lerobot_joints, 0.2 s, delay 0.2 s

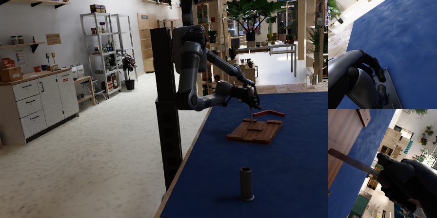R joints -15 30 -57 116 -71 -89 17, 360 -208 162, 28 -91 -30, 95 31 -3, 0, tips 66 96 78, 24 36 81, 6 30 71, -12 27 66. L joints -4 82 -35 97 63 -18 26, 462 504 51, -5 -8 -100, -100 -1 5, 0, tips 17 -37 108, 25 -56 109, 6 -44 75, -13 -41 67. Torso joints 728. Base. Camera 38 -1691 576, -10 96 -25, 99 7 -11
{"right_j1.pos": -14.8, "right_j2.pos": 30.5, "right_j3.pos": -57.1, "right_j4.pos": 116.3, "right_j5.pos": -70.9, "right_j6.pos": -89.4, "right_j7.pos": 16.6, "right_grip.pos": 0, "right_thumb_x.pos": 66.4, "right_thumb_y.pos": 96.0, "right_thumb_z.pos": 78.3, "right_index_x.pos": 23.6, "right_index_y.pos": 35.5, "right_index_z.pos": 80.7, "right_middle_x.pos": 5.6, "right_middle_y.pos": 30.1, "right_middle_z.pos": 70.9, "right_ring_x.pos": -11.9, "right_ring_y.pos": 27.1, "right_ring_z.pos": 65.6, "left_j1.pos": -4.5, "left_j2.pos": 82.3, "left_j3.pos": -35.5, "left_j4.pos": 96.6, "left_j5.pos": 62.6, "left_j6.pos": -18.1, "left_j7.pos": 25.5, "left_grip.pos": 0, "left_thumb_x.pos": 17.1, "left_thumb_y.pos": -36.6, "left_thumb_z.pos": 107.5, "left_index_x.pos": 24.8, "left_index_y.pos": -56.3, "left_index_z.pos": 109.1, "left_middle_x.pos": 5.6, "left_middle_y.pos": -44.0, "left_middle_z.pos": 75.0, "left_ring_x.pos": -13.1, "left_ring_y.pos": -40.5, "left_ring_z.pos": 66.8, "t1.pos": 728.0, "forward.pos": 0.0, "left.pos": 0.0, "turn_left.pos": 0.0}

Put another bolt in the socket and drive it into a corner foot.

{"right_j1.pos": -14.9, "right_j2.pos": 30.5, "right_j3.pos": -57.0, "right_j4.pos": 116.6, "right_j5.pos": -70.8, "right_j6.pos": -89.3, "right_j7.pos": 16.6, "right_grip.pos": 0, "right_thumb_x.pos": 67.2, "right_thumb_y.pos": 95.3, "right_thumb_z.pos": 79.1, "right_index_x.pos": 23.6, "right_index_y.pos": 34.7, "right_index_z.pos": 73.8, "right_middle_x.pos": 5.6, "right_middle_y.pos": 32.8, "right_middle_z.pos": 63.7, "right_ring_x.pos": -12.0, "right_ring_y.pos": 30.3, "right_ring_z.pos": 58.9, "left_j1.pos": -7.2, "left_j2.pos": 76.9, "left_j3.pos": -33.0, "left_j4.pos": 91.9, "left_j5.pos": 50.8, "left_j6.pos": -16.4, "left_j7.pos": 28.4, "left_grip.pos": 0, "left_thumb_x.pos": 17.0, "left_thumb_y.pos": -36.1, "left_thumb_z.pos": 107.8, "left_index_x.pos": 24.5, "left_index_y.pos": -55.7, "left_index_z.pos": 109.3, "left_middle_x.pos": 5.6, "left_middle_y.pos": -44.1, "left_middle_z.pos": 75.1, "left_ring_x.pos": -13.2, "left_ring_y.pos": -40.5, "left_ring_z.pos": 66.9, "t1.pos": 728.1, "forward.pos": 0.0, "left.pos": 0.0, "turn_left.pos": 0.0}
